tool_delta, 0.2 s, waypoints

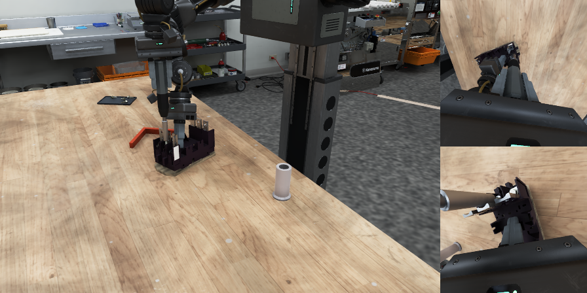R -125 477 979, -3 93 -38, -64 27 72, 0. L -156 278 938, 0 100 0, -96 0 -28, 29. Base. Camera 540, 0 44 90, 100 1 0

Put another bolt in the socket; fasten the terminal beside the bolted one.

R500500500 L499500502500500500471 B500500500
